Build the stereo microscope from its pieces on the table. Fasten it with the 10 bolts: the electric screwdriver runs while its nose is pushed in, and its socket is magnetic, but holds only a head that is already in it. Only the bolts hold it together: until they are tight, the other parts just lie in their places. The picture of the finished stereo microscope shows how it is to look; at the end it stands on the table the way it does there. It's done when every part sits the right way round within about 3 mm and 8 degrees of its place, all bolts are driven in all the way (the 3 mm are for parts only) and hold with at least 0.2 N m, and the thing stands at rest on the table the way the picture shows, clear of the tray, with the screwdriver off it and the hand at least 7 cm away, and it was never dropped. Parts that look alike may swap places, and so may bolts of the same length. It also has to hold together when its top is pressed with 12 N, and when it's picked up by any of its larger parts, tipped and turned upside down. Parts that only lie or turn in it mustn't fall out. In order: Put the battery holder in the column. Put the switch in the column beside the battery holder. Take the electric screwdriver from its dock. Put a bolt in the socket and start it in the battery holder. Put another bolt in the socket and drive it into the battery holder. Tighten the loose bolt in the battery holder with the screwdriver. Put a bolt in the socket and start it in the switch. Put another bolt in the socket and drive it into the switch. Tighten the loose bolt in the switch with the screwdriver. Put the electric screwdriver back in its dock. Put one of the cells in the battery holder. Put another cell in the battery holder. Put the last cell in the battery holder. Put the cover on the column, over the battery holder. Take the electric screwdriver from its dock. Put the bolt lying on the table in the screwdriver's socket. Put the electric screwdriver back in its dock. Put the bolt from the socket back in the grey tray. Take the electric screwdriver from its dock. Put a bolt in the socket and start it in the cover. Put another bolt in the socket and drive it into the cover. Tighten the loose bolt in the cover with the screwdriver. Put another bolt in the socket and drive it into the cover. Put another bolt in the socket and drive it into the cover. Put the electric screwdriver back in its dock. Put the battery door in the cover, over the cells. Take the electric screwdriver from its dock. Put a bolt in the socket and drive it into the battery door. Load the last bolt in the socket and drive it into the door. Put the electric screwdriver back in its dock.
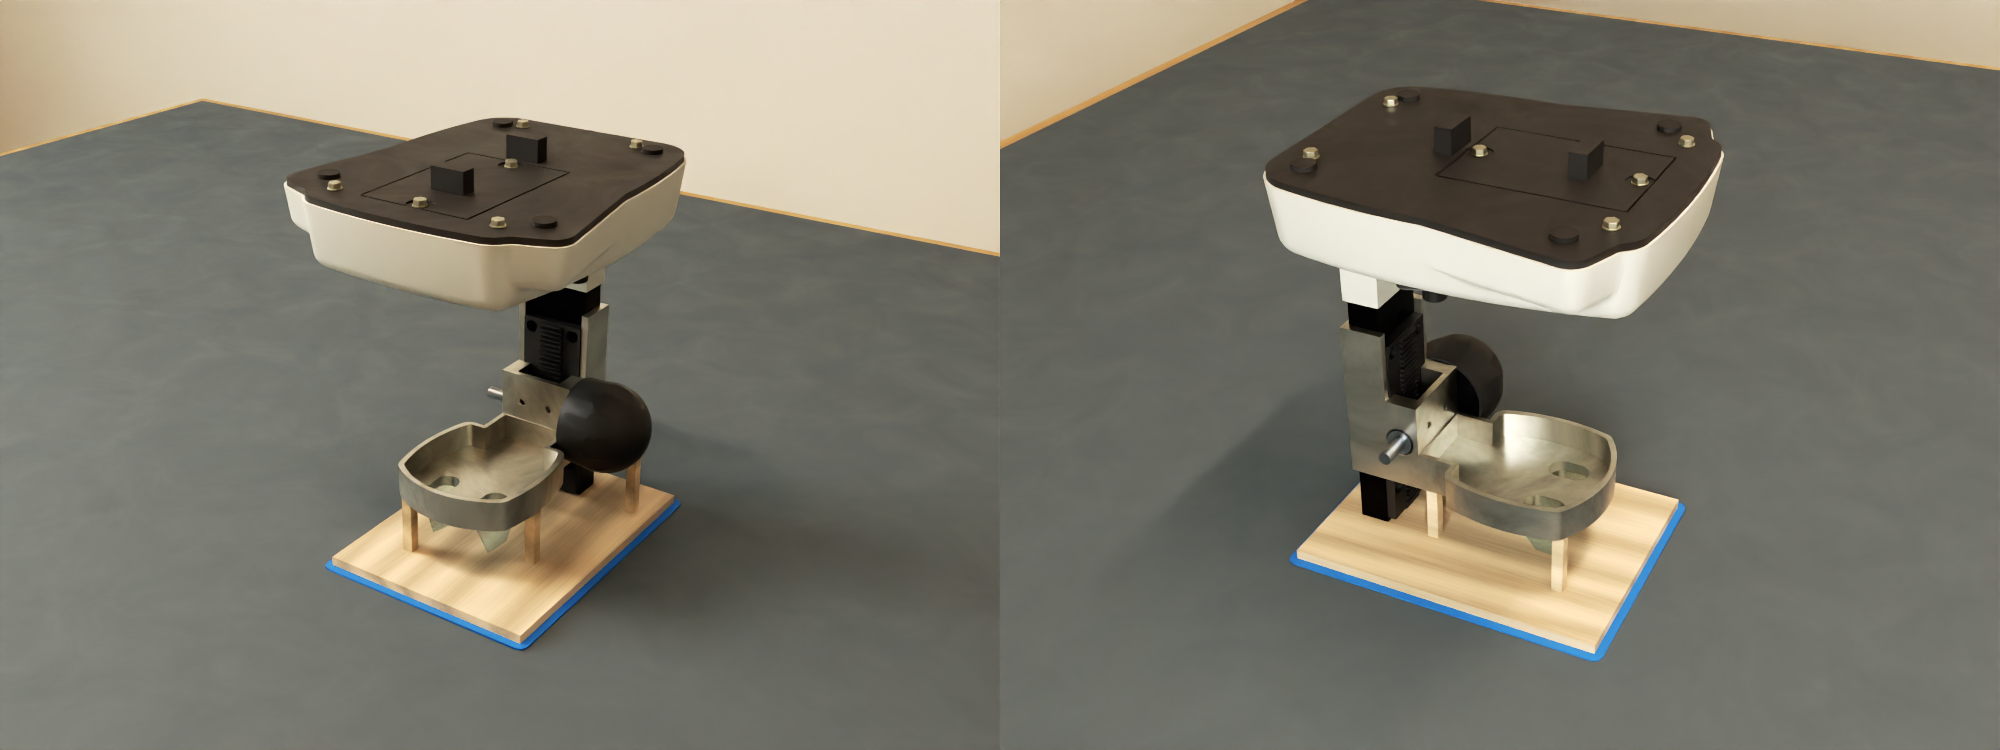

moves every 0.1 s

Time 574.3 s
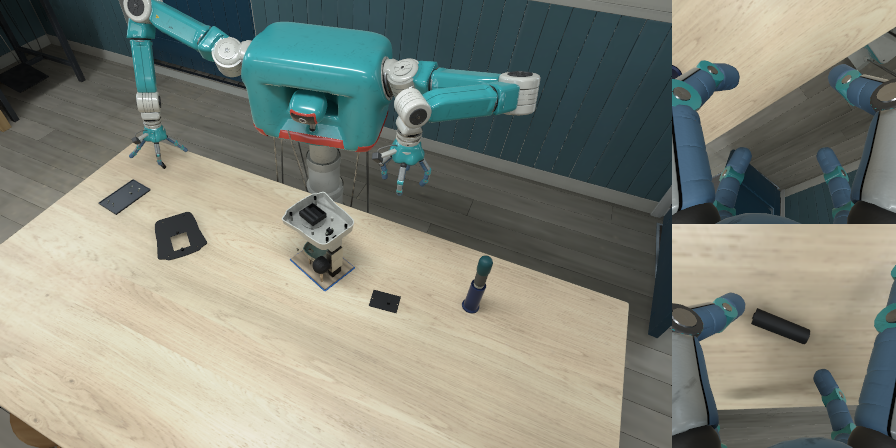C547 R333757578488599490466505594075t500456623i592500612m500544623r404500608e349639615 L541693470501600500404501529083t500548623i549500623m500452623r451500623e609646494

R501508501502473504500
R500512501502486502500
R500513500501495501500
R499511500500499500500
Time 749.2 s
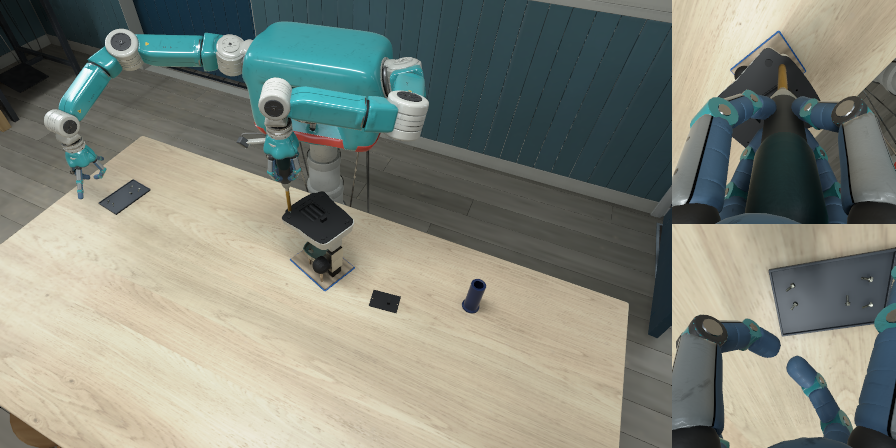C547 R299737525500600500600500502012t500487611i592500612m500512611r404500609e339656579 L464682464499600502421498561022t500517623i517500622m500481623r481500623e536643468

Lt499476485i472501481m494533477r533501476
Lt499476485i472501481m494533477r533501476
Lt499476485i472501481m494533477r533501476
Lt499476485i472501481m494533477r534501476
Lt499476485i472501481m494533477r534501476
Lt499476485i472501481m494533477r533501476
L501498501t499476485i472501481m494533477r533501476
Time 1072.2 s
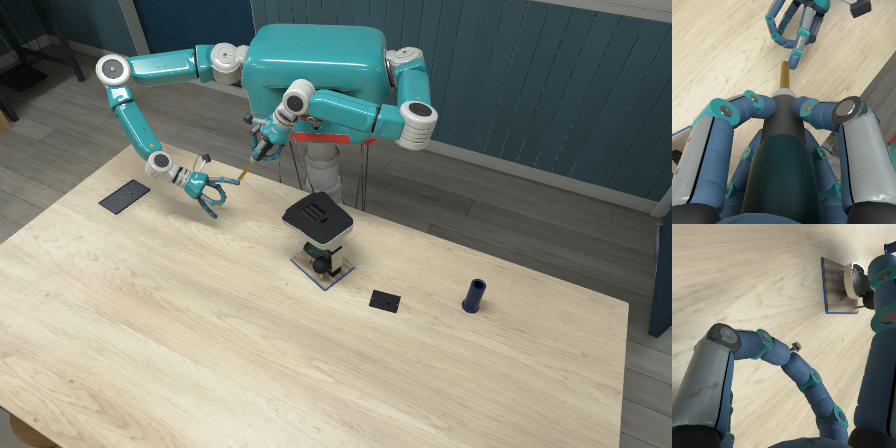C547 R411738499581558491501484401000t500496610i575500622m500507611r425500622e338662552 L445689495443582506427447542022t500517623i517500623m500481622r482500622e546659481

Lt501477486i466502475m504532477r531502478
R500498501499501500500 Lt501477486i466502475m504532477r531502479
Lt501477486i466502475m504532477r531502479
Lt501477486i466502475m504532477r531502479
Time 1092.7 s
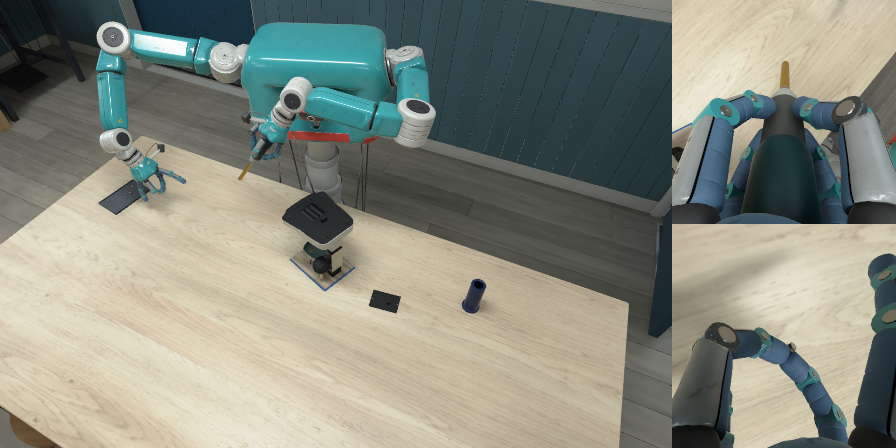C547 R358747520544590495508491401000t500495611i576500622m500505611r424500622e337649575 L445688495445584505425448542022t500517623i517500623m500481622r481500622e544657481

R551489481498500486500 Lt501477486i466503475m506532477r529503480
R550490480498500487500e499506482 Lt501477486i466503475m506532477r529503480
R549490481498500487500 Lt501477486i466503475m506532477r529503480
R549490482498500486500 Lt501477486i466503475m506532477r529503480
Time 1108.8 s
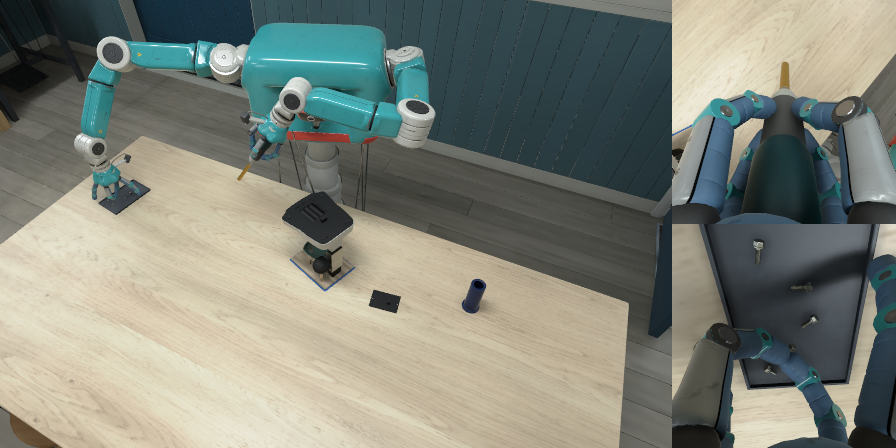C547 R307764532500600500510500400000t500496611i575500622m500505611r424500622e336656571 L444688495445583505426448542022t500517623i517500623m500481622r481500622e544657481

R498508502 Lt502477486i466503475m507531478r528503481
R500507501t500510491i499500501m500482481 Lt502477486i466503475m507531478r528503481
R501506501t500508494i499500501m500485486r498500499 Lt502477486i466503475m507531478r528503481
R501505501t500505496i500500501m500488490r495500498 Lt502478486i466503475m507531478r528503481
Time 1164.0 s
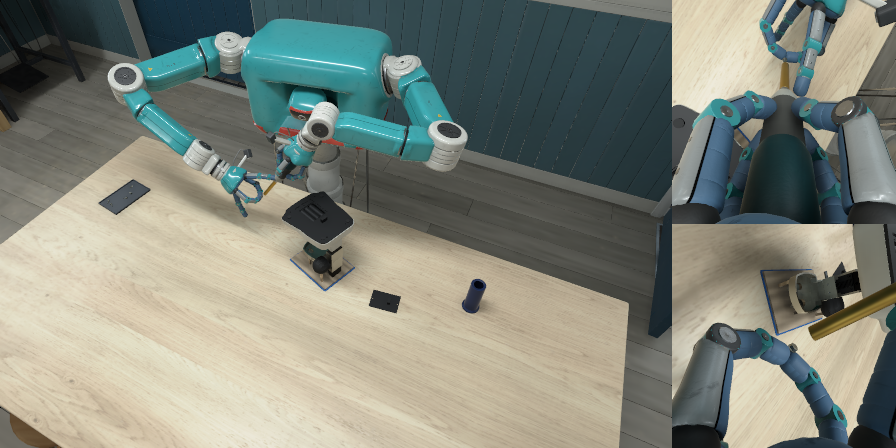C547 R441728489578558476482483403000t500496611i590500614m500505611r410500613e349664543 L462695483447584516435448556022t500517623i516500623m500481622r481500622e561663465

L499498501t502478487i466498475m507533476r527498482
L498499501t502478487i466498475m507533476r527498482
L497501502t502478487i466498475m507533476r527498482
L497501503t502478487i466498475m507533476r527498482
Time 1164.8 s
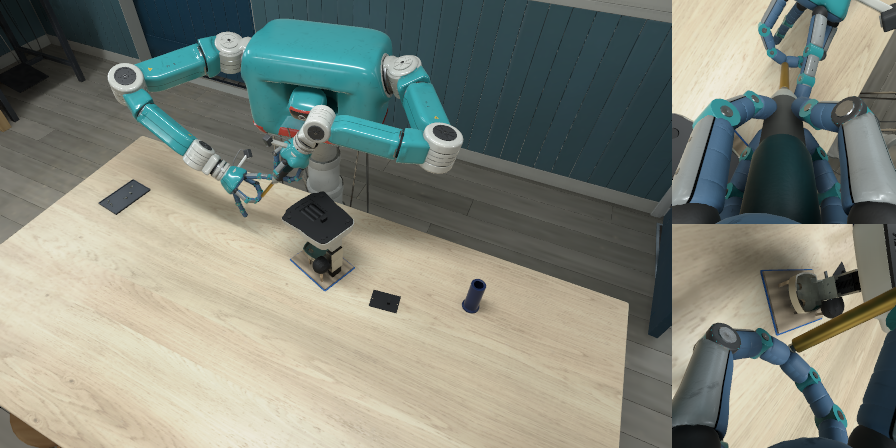C547 R441728489578558476482483403000t500496611i590500614m500505611r410500613e349664543 L460698484447584516435449556022t500517623i516500623m500481622r481500622e559664465

Lt502478487i466498475m507534476r527498482
L500498502t502478487i467498475m507533476r527498482
L500498502506491499500t502478487i466498475m507533476r527498482
L501498503514478496500t502478487i466498475m507533477r527498482
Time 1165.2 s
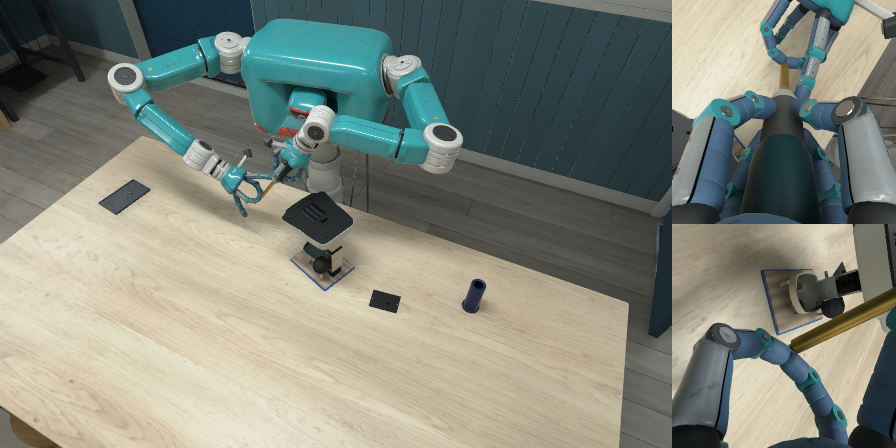C547 R441728489578558476482483403000t500496611i590500614m500505611r410500613e349664543 L459698484447583516429446546022t500517623i516500623m500481622r481500622e559664465

L501498502521467494500t502478487i466498475m507533477r527498482
L501498502525461493500t502478487i467498476m507533476r527498482
L501498502527458492500t502478487i467498476m507533477r527498482
L501498502527457492500t502478487i467498476m507533476r527498482
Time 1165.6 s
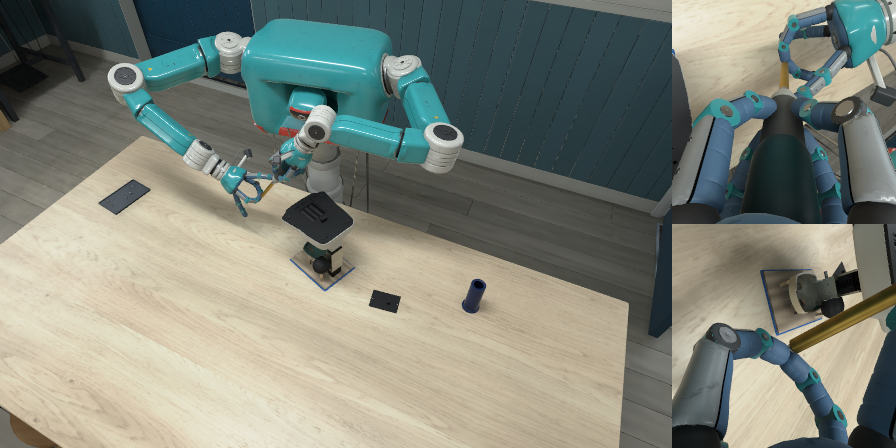C547 R441728489578558476482483403000t500496611i590500614m500505611r410500613e349664543 L460698484447583515415448488022t500517623i517500623m500481622r482500622e559664465

L501497502526459493500t502478487i467498476m507534476r527498482
L501497502524464494500t502478487i466498475m507534476r527498482
L500498501516476496500t502478487i467498475m507533476r527498482
L500498501507490498500t502478487i467498476m507533476r527498482
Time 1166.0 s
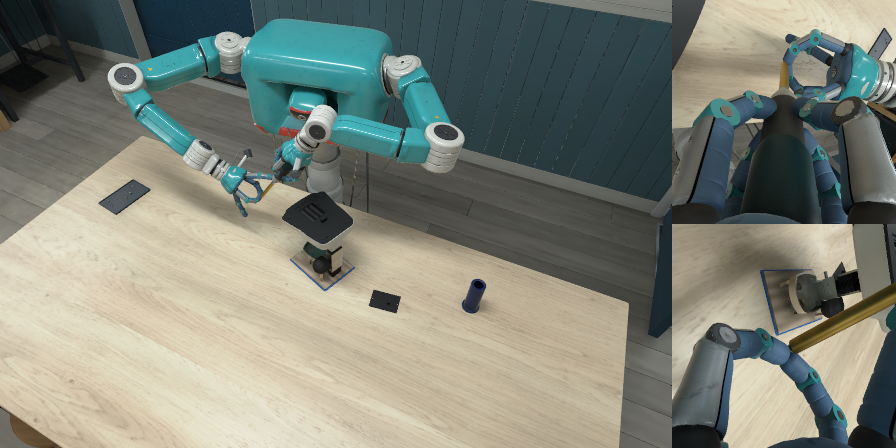C547 R441728489578558476482483403000t500496611i590500614m500505611r410500613e349664543 L460698484447583515432469434022t500517623i516500623m500481622r482500622e559664465

Lt502478487i467498476m507533477r527498483
Lt502478487i467498476m507534476r527498483
Rm500494496 Lt502478487i467498476m507534476r527498483
Ri499500501r501500501 Lt502478487i467498476m507534476r527498483
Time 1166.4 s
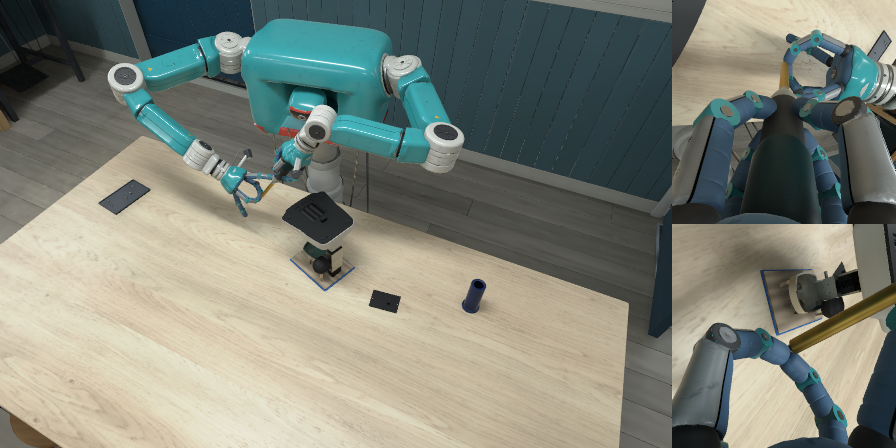C547 R441728489578558476482483403000t500496611i590500614m500505611r410500613e349664543 L460698484447583515433470432022t500517623i517500623m500481622r482500622e559664465

Lt502478487i467498476m507533477r527498483
Rt500504497m500493495 Lt502478487i467498476m507533477r527498483
Ri499500501m500493494r501500501 Lt502478487i467498476m507533476r527498483
Rt500505496i498500501m500492493r502500501 Lt502478487i467498476m507534476r527498483
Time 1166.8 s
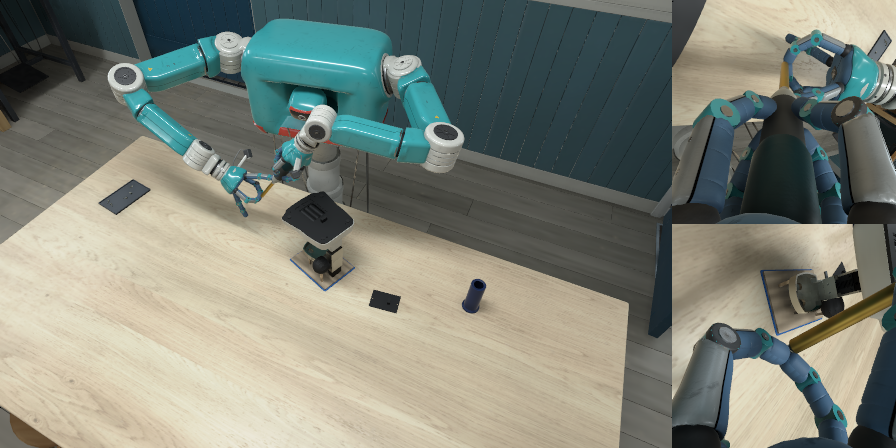C547 R441728489578558476482483403000t500496611i589500614m500505611r411500614e349664543 L460698484447583515433470432022t500517623i517500623m500481622r482500622e559664465

Rm500491493 Lt502478487i467498476m507534476r527498483
Ri498500501r502500501 Lt502478487i467498476m507533476r527498483
Ri499500501r501500501 Lt502478487i467498476m507533477r527498483
Lt502478487i467498476m507533476r527498483
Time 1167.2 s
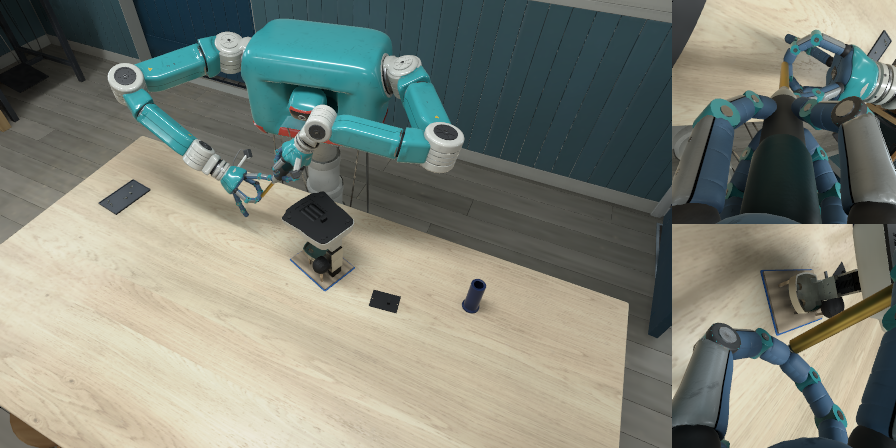C547 R441728489578558476482483403000t500496611i587500616m500505611r413500616e349664543 L460698484447583515433470432022t500517623i517500623m500481622r482500622e559664465

Lt502478487i467498476m507534476r527497483
Lt502478487i467498476m507534476r527497483
Lt502478487i467498476m507533476r527497483
Lt502478487i467498476m507533477r527497483
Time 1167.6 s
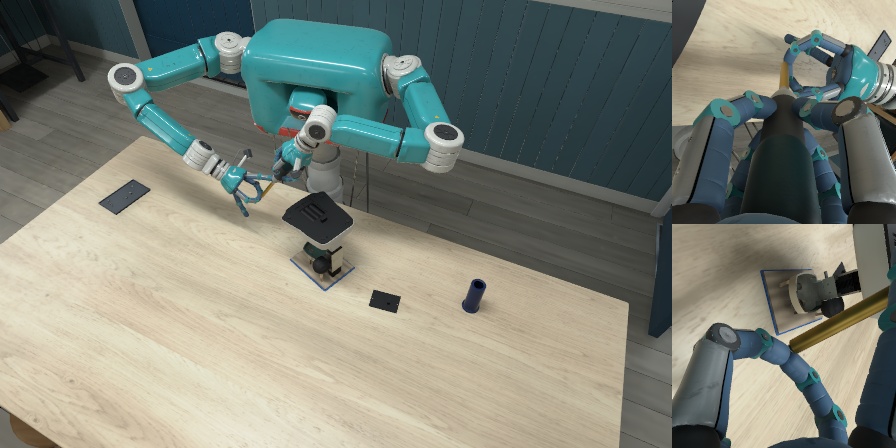C547 R441728489578558476482483403000t500496611i586500616m500505611r414500616e349664543 L460698484447583515433470432022t500517623i517500623m500481622r482500622e559664465

Lt502478487i467498476m507533476r527497483
Lt502478487i467498476m507534476r527497483
Lt502478487i467498476m507534476r527497483
Lt502478487i467498476m507533476r527497483
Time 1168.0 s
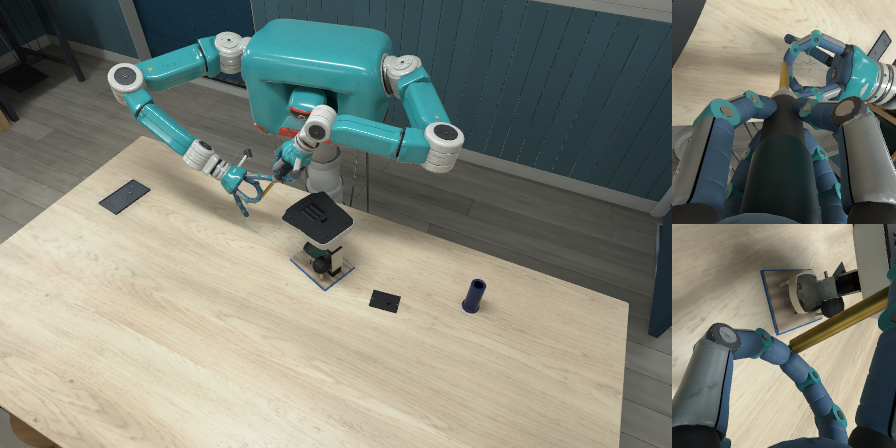C547 R441728489578558476482483403000t500496611i586500616m500505611r414500616e349664543 L460698484447583515433470432022t500517623i517500623m500481622r482500622e559664465

Lt502478487i467498476m507533477r527497483
Lt502478487i467498476m507533476r527497483
Lt502478487i467498476m507534476r527497483
Lt502478487i467498476m507534476r527497483
Lt502478487i467498476m507533476r527497483
Lt502478487i467498476m507533477r527497483
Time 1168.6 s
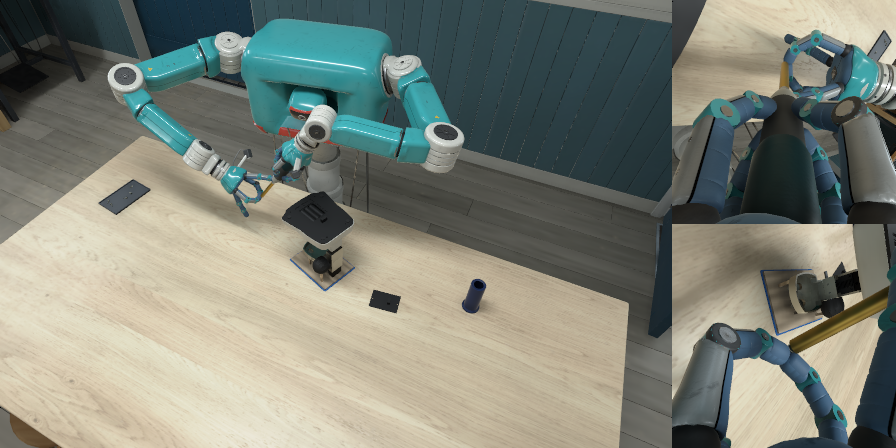C547 R441728489578558476482483403000t500496611i586500616m500505611r414500616e349664543 L460698484447583515433470432022t500517623i517500623m500481622r482500622e559664465

Lt502478487i467498476m507533476r527497483
Rm500493495 Lt502478487i467498476m507534476r527497483
Rt500502499m500497498 Lt502478487i467498476m507534476r527497483
Rt500499500m500501500 Lt502478487i467498476m507533476r527497483
Rt500498500m500502500 Lt502478487i467498476m507533477r527497483
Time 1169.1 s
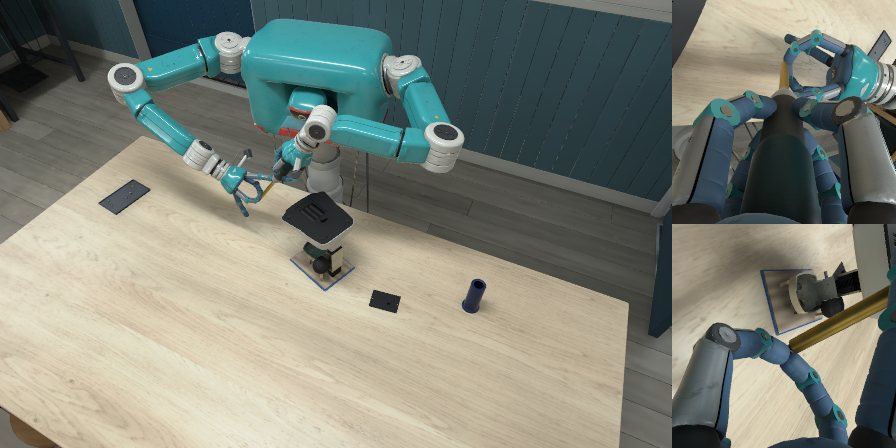C547 R441728489578558476482483403000t500495611i586500616m500506611r414500616e349664543 L460698484447583515433470432022t500517623i516500623m500481622r482500622e559664465

Rt500496500m500504500 Lt502478487i467498476m507533477r527497483
Rt500495500m500505500 L500497501t502478487i466498475m507533476r527497483
Rt500494500i504500497m500505500r496500497 Lt502478487i466498475m507534476r527497483
Ri507500495m500504500r493500495 Lt502478487i466498475m507534476r527497483
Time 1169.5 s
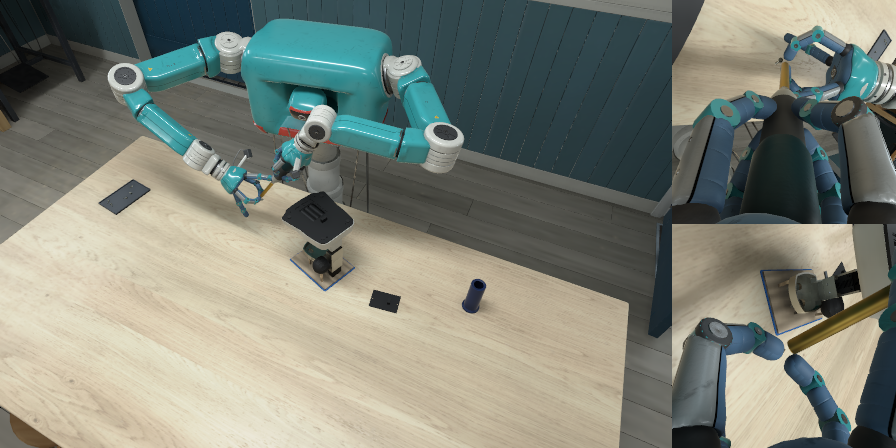C547 R441728489578558476482483403008t500489611i588500615m500511611r412500615e349664543 L460698484447583516433470432022t500517623i516500623m500481622r481500622e559664465

Ri508500494r492500494 Lt502478487i466498475m507533476r527497483
Ri506500495r494500495 Lt502478487i466498476m507533477r527497483
Ri504500497r496500497 Lt502478487i466498475m507533476r527497483
R500498502 L502496501t502478487i466498475m507534476r527497483
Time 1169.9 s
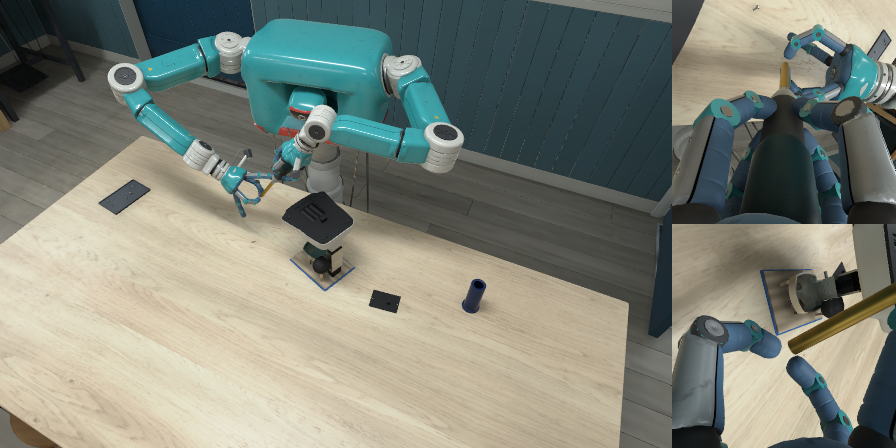C547 R441728489578558476482483403011t500488611i595500610m500512611r405500609e349664543 L460698484447583516433470432022t500517623i516500623m500481622r481500622e559664465

R498496503r498500499 L503494501t502478487i466498475m507534476r527497483
R492493505i501500499e493505513 L507487500499500500500t502478487i466498475m507533476r527497483
R485491507503502499500 L511479497498502499500t502478487i466498475m507533477r527497483
R476494510513510498500r499500499 L509471492491512496500t502478487i466498475m507533476r527497483
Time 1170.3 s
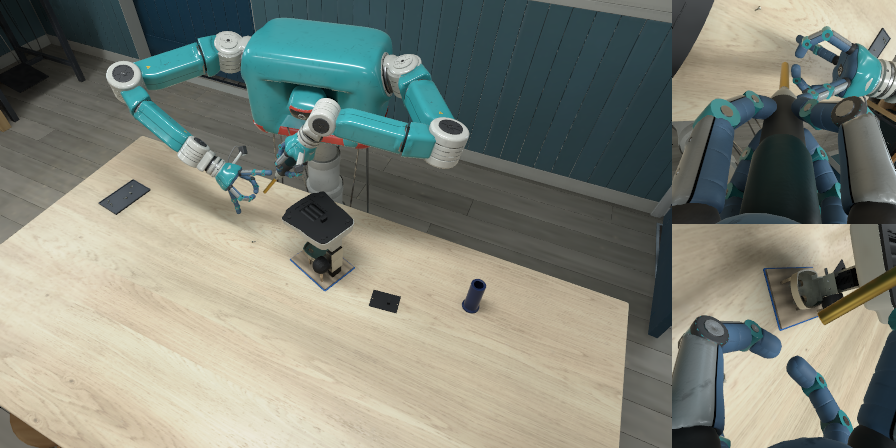C547 R436726491578558476479488403011t500488611i596500609m500512611r405500610e346665547 L463692483448584515430469435022t500517623i516500623m500481622r481500622e562661465

R470499513524518497500 L504466486483524492500t502478487i466498475m507533476r527497483
R466503515532524497500 L500461482479533489500t502478487i466498475m507533476r527497483
R464507517536528497500 L498460481479538487500t502478487i466498475m507533477r527497483
R464508517536531497500e496476515 L499468481480542486500t502478487i466498475m507533477r527497483
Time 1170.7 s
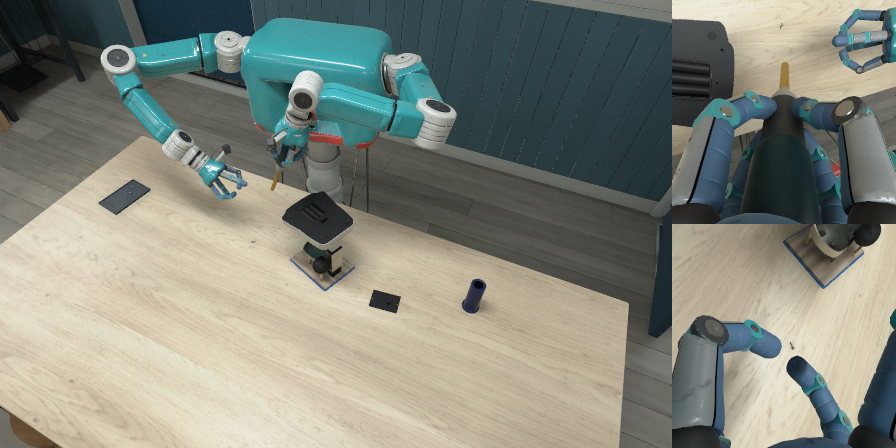C547 R421729498571566478445533423011t500488611i596500608m500512611r405500610e343657556 L464677475470595509405471488022t500517623i516500623m500481622r481500622e552647465

R464509517535532497500 L500478482483543485500t502478487i466498475m507533477r527497483
R463509516534533498500 L501486481486544484500t502478487i466498475m507533476r527497483
R464509517534534498500 L501493483489542484500t502478487i466498475m507533476r527497483
R464508517533536498500 L501499487492532488500t502478487i466498475m507533476r527497483e480486508
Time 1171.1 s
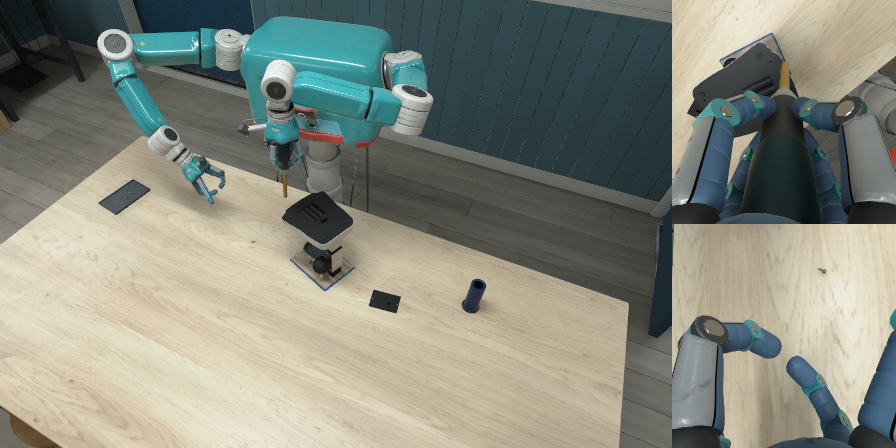C547 R405734505563575480422561484011t500488611i596500608m500512611r405500610e341649562 L464673467497600501414496550022t500517623i516500623m500481622r481500622e538639467

R465508517531536499500e502482510 L501503493496519493500t502478487i466497475m507533476r527497483
R465507518531537499500 L501502497498509496500t502478487i466497475m507534476r527497483
R465506518529538499500e498491516 L501498499499503499500t502478487i466497475m507534476r527497483
R463508519528539499500e495502523 Lt502478487i466497475m507533476r527497483
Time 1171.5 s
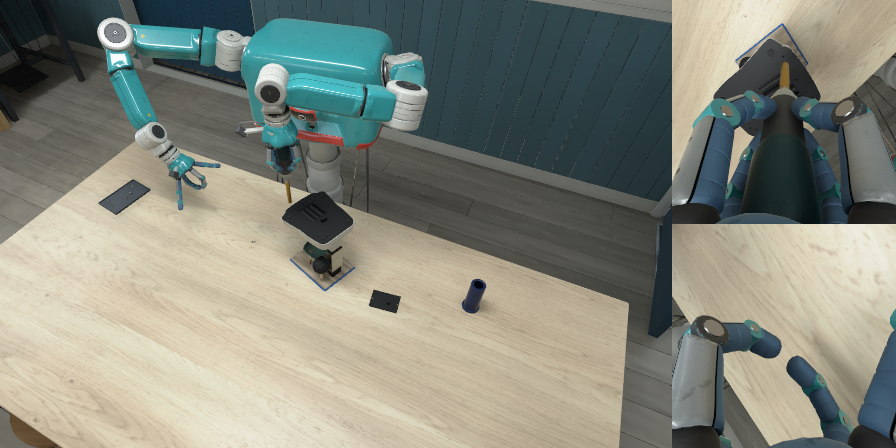C547 R389738512554583483434554553011t500488611i596500608m500512611r405500610e341643569 L465675465502600499420502560022t500517623i516500623m500481622r481500622e535637469

R462509518527540500500e496504522 Lt502478487i466497475m507533477r527497483
R464509516527541501500e497503518 L500498502t502478487i466497475m507533476r527497483
R466509515525541501500e498503515 Lt502478487i466497475m507534476r527497483
R466509515523542501500e498503514 Lt502478487i466497475m507534476r527497483
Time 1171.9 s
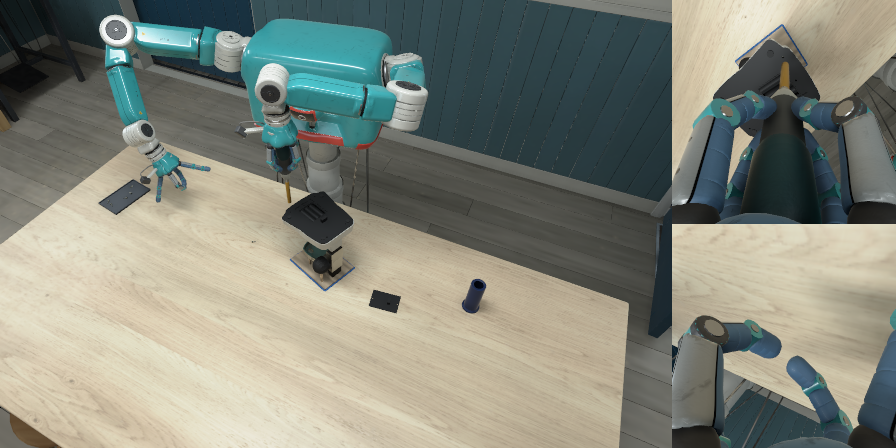C547 R375742518545588486475528593011t500488611i596500608m500512611r405500610e340644577 L465675465502600499420502560022t500517623i516500623m500481622r481500622e535637469

R466509516522543501500 Lt502478487i466497475m507533476r527497483
R465509517521544502500e499501511 Lt502478487i466497475m507533477r527497483
R465509517520544503500 Lt502478487i466497475m507533476r527497483
R465508516519545503500e500502510 Lt502478487i466497475m507534476r527497483
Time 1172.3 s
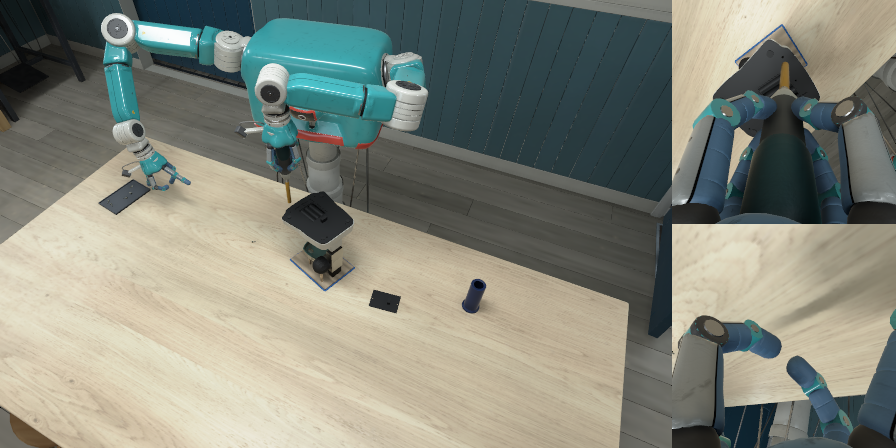C547 R357747526532594490546494589011t500488611i596500608m500512611r405500610e339645582 L465675465502600499420502560022t500517623i516500623m500481622r481500622e535637469

R465507515517545503500 Lt502478487i466497475m507534476r527497483
R464507516515545504500 Lt502478487i466497475m507533476r527497483
R463507517514546504500e499503507 Lt502478487i466497475m507533477r527497483
R463508517513547504500 Lt502478487i466497475m507533476r527497483
